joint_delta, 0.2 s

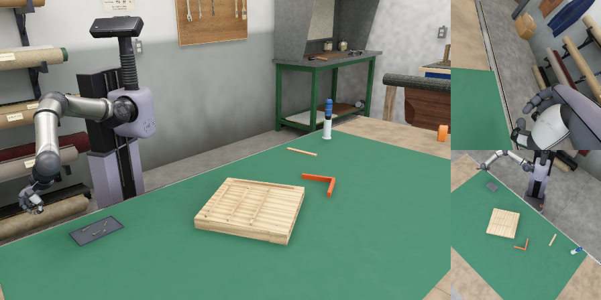R joints 23 118 114 75 -78 -89 137, 113 -644 92, 0 0 -100, -100 -7 0, 3, tips 15 28 90, 15 51 92, 5 36 62, -8 34 56. Torso joints 666. Base. Camera 1058 -1282 654, -38 85 -37, 92 39 -4

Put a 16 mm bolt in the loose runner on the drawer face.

R499496500493500500496499t500501500i500500500m500500500r500500500 B495510518
